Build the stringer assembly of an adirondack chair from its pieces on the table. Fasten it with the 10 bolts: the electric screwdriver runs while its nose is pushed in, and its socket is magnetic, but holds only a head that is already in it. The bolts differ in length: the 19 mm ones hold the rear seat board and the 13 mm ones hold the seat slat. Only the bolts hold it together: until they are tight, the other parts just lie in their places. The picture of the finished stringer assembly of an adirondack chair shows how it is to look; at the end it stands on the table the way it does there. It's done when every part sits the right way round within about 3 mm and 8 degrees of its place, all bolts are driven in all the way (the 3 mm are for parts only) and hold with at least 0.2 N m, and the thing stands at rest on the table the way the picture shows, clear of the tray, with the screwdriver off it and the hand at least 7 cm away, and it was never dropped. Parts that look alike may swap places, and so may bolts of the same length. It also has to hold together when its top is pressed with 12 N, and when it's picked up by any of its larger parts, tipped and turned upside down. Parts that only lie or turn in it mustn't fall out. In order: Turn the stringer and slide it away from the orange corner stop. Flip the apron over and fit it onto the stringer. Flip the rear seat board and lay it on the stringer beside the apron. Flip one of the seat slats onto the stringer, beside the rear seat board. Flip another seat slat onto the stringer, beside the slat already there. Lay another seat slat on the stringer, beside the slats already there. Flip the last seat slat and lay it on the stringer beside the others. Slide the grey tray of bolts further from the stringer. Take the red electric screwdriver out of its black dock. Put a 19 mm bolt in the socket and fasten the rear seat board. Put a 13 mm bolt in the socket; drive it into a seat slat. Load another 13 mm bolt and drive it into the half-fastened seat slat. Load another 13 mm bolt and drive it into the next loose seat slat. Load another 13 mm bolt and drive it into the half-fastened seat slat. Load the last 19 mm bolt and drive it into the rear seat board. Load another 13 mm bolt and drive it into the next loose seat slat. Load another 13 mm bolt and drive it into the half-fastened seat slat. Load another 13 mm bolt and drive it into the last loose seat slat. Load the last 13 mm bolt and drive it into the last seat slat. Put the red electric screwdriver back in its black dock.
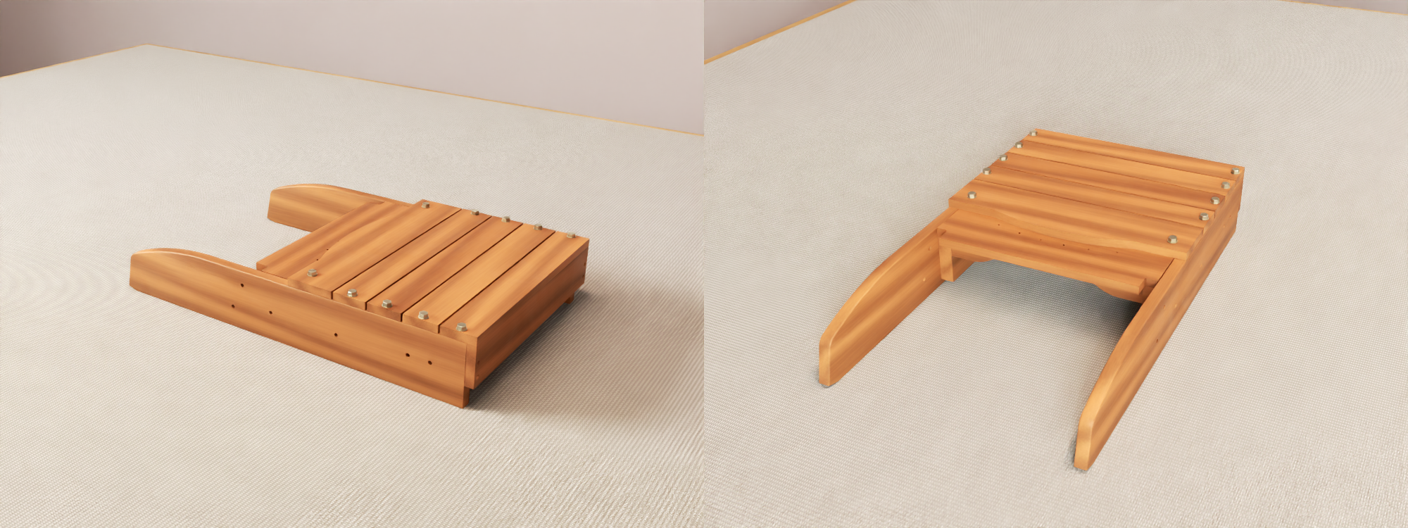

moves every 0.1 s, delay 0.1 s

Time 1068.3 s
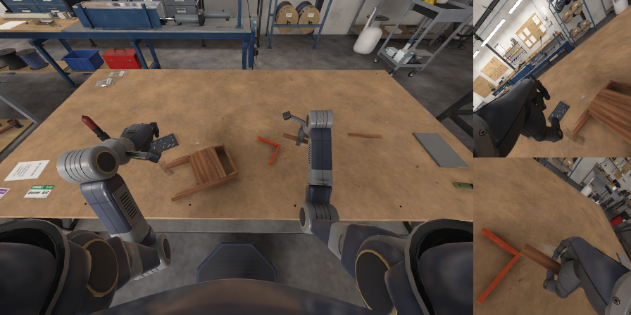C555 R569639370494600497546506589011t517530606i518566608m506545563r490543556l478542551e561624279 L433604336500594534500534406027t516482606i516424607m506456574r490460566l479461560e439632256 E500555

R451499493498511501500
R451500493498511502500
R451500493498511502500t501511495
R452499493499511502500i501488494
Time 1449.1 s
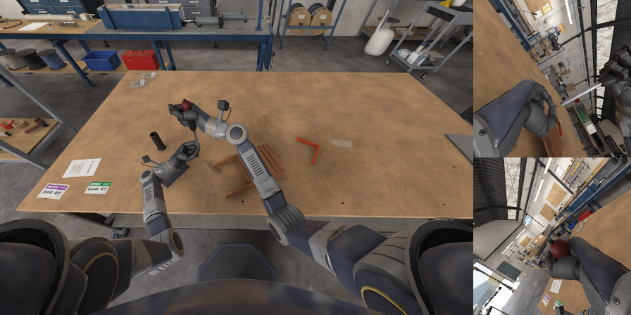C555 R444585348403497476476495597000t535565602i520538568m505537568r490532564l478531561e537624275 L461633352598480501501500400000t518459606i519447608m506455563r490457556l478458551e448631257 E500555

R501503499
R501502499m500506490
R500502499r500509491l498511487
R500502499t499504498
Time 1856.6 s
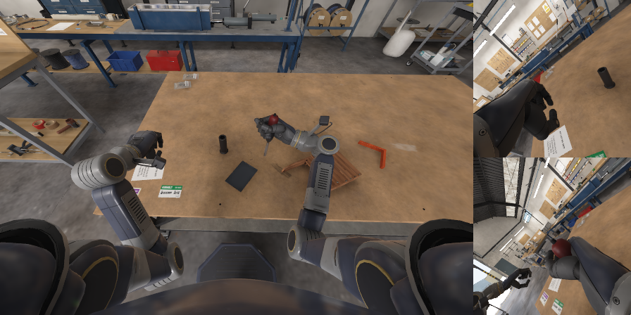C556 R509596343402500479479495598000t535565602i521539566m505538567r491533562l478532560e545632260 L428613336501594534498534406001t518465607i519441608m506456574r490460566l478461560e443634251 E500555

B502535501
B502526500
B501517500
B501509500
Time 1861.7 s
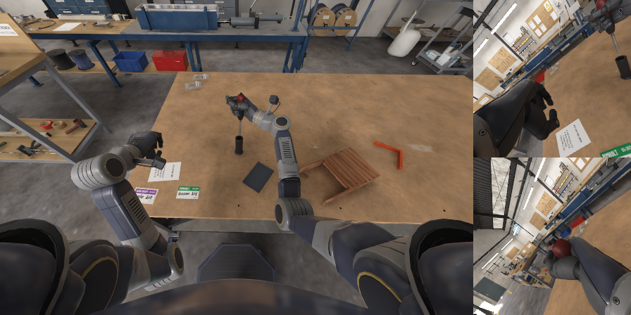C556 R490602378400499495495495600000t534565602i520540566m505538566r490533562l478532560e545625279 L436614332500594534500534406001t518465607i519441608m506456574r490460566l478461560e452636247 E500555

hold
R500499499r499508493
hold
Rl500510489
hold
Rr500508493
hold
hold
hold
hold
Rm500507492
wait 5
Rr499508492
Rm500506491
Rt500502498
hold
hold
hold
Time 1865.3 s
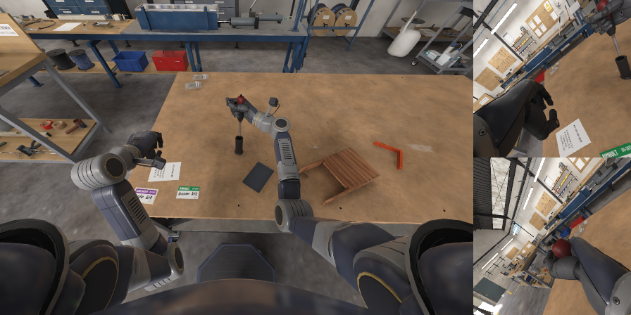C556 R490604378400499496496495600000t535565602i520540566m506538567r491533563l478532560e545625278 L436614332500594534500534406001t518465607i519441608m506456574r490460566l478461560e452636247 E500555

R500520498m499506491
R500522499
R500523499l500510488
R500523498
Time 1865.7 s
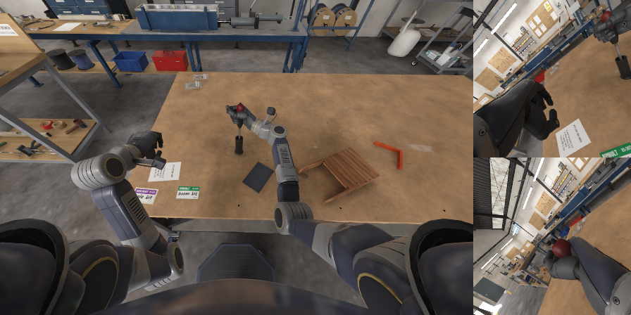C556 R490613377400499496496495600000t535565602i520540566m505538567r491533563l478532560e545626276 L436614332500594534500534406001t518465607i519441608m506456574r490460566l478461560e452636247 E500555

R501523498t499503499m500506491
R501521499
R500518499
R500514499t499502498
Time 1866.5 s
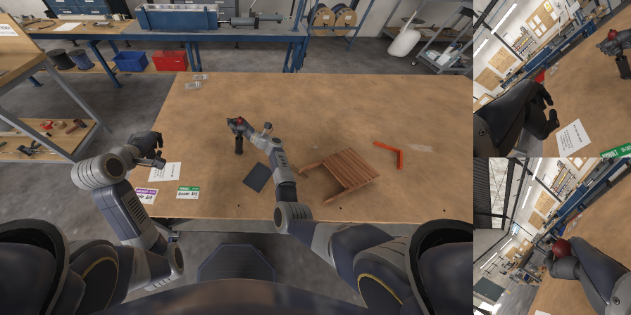C556 R490629377400499496496495600000t535565602i520540566m505538566r491533562l478532560e545626276 L436614332500594534500534406001t518465607i519441608m506456574r490460566l478461560e452636247 E500555

R500504499m500506491
R500504499
R500504499
R501504499
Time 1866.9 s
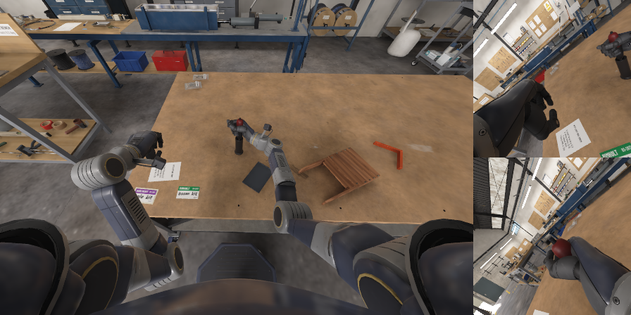C556 R490631377400499496496495600000t535565602i520540566m505538566r491533562l478532560e544626277 L436614332500594534500534406001t518465607i519441608m506456574r490460566l478461560e452636247 E500555

R501502499
R501501499
R501501499
Rr498508493
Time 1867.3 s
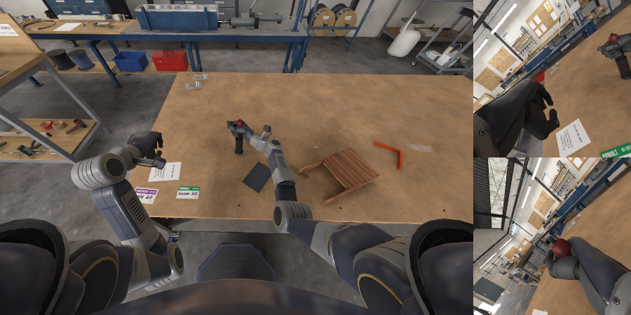C556 R490633378400499496496495600000t535565602i520540566m505538566r491533562l478532560e544626277 L436614332500594534500534406001t518465607i519441608m506456574r490460566l478461560e453636247 E500555

hold
hold
R501500500500500500500t500499500i500499500m500501498r500502498l500503498e495498502
Rt499492508i500494514m500501504r500502500
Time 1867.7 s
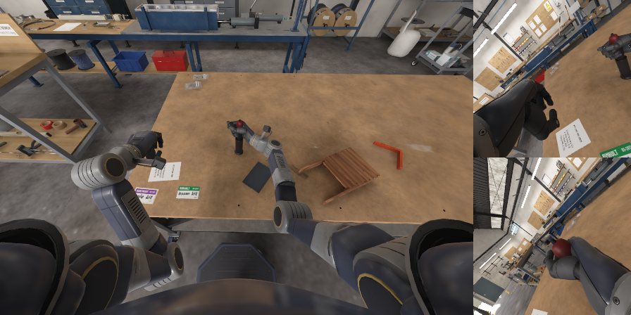C556 R490633377400499496496495600000t535565602i520540566m505538567r490533562l478532560e544626277 L436614332500594534500534406001t518465607i519441608m506456574r490460566l478461560e453636247 E500555

R501499499t498473520i501507543m500506528r500500512l501500503
Rt489447523i502540558m499529550r498521547l499507528
Rt485442514i504569544m499559551r496552557l496535546
Rt486455504i501554518m499555531r498567543l492567537
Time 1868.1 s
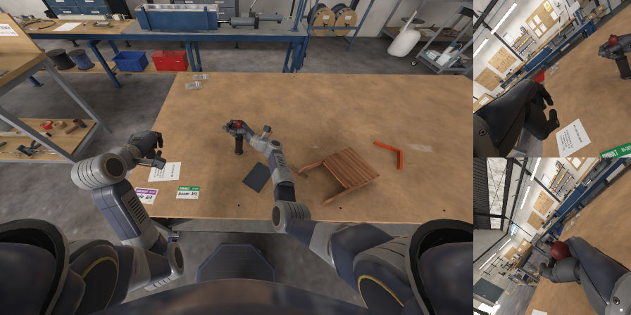C556 R490633378400499497497496600011t530528625i522558621m505551607r490538595l475532578e543626277 L436614332500594534500534406001t518465607i519441608m506456574r490460566l478461560e452636247 E500555

Rt489472497i498530499r499556513l496563514
Ri498511497m500517500l498535497
Rt496492498m500511500r500512498l502512495
R501499499m500508500l501506497
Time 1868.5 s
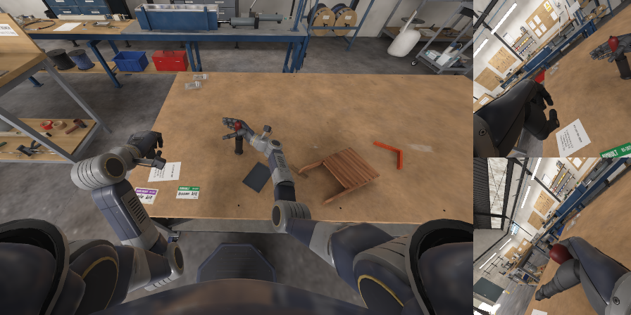C556 R490633378400499496496495600096t516491624i521604625m504601626r488604622l472599605e543625277 L436614332500594534500534406001t518465607i519441608m506456574r490460566l478461560e452636247 E500555

R504499499m500504499l499505497
R510499499m500501499
R518499499
R524498500l500499501
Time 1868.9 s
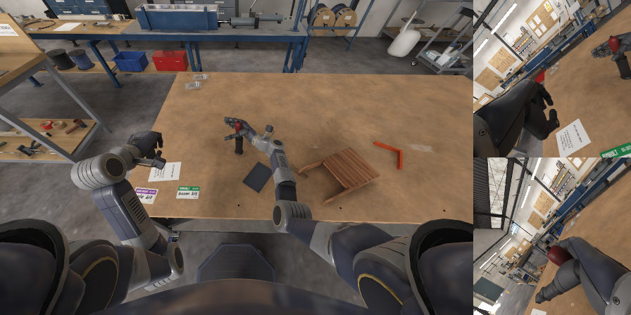C556 R493633378400500496496495600096t515488623i521606624m504606625r488607622l472604602e544626277 L436614332500594534500534406001t518465607i519441608m506456574r490460566l478461560e453636247 E500555

R529495500
R532491500l501499501
R534487500l500501499
R535485500
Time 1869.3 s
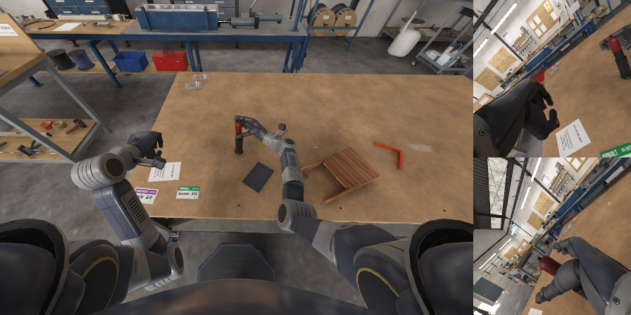C556 R506630378400499496496495600096t515488623i521606624m504606625r488607622l472603603e548626277 L436614332500594534500534406001t518465607i519441608m506456574r490460566l478461560e452636247 E500555

R535484501
R531486501
R523489500
R514492499
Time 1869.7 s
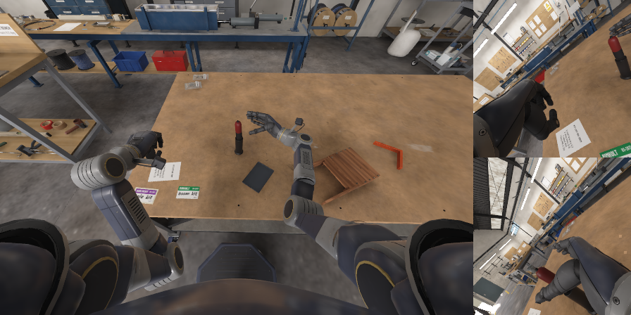C556 R520625379400500496496495600096t515488623i521606624m504606625r488607622l473601604e552625279 L435614332500594534500534406001t518465607i519441608m506456574r490460566l478461560e452636247 E500555

R506496499
hold
hold
hold
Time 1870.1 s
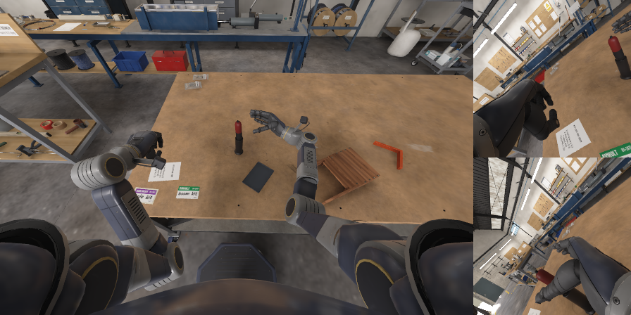C556 R522623379400500496496495600096t515488623i521606624m504606625r488607622l473601604e554625280 L435614332500594534500534406001t518465607i519441608m506456574r490460566l478461560e452636247 E500555

hold
hold
hold
hold
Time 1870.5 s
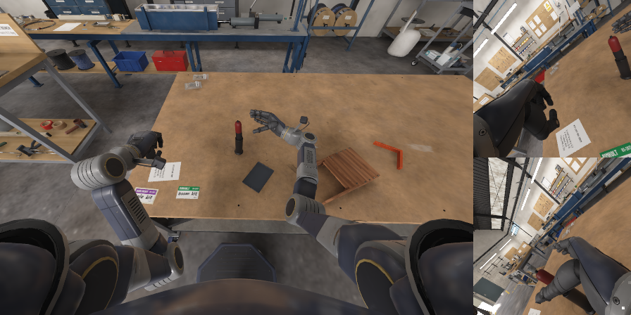C556 R522623379400500496496495600096t515488623i521606624m504606625r488607622l473601604e554625280 L435614332500594534500534406001t518465607i519441608m506456574r490460566l478461560e452636247 E500555

hold
hold
hold
hold
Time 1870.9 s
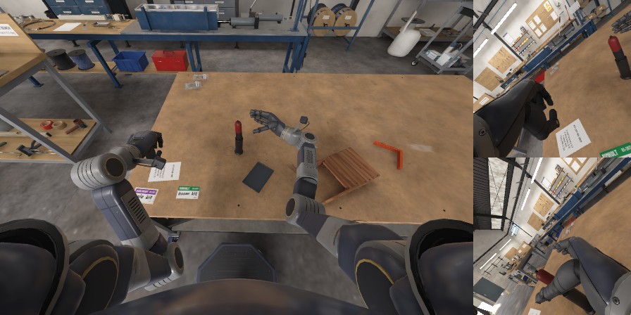C556 R522623379400500496496495600096t515488623i521606624m504606625r488607622l473601604e554625280 L435614332500594534500534406001t518465607i519441608m506456574r490460566l478461560e452636247 E500555

done
